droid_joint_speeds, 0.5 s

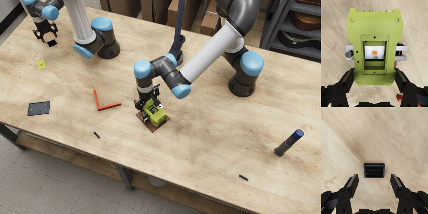R joints -101 -2 140 138 90 -154, 127 -787 54, 0 0 -100, -80 60 0, 68. L joints 41 19 110 128 94 -78, 391 -21 76, 3 6 -100, 87 -49 0, 79. Camera 1011 281 1221, -47 -18 -86, -34 94 -1

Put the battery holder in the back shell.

[0.00, 0.00, 0.00, 0.00, 0.00, 0.00, 0.20, -0.07, -0.01, 0.05, 0.07, -0.14, -0.09, 0.18]
